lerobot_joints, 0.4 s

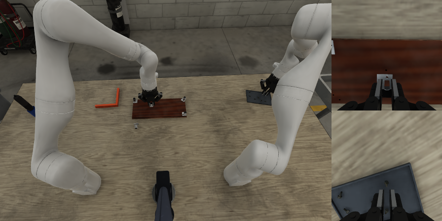R joints -23 50 21 84 -21 50 19, 511 -642 44, 0 0 -100, -53 -85 0, 8. L joints 23 42 -20 97 19 44 -52, 454 47 68, 0 0 -100, 0 -100 0, 12. Camera -90 -4 813, 55 -3 -84, -5 -100 0
{"right_j1.pos": -23.0, "right_j2.pos": 49.7, "right_j3.pos": 20.9, "right_j4.pos": 84.1, "right_j5.pos": -20.9, "right_j6.pos": 50.3, "right_j7.pos": 18.6, "right_grip.pos": 9, "left_j1.pos": 22.6, "left_j2.pos": 42.2, "left_j3.pos": -20.4, "left_j4.pos": 96.6, "left_j5.pos": 19.5, "left_j6.pos": 44.5, "left_j7.pos": -51.9, "left_grip.pos": 14}

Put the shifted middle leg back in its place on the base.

{"right_j1.pos": -23.0, "right_j2.pos": 49.7, "right_j3.pos": 20.9, "right_j4.pos": 84.1, "right_j5.pos": -20.9, "right_j6.pos": 50.3, "right_j7.pos": 18.6, "right_grip.pos": 11, "left_j1.pos": 22.6, "left_j2.pos": 42.4, "left_j3.pos": -20.5, "left_j4.pos": 96.8, "left_j5.pos": 19.7, "left_j6.pos": 44.3, "left_j7.pos": -51.5, "left_grip.pos": 0}
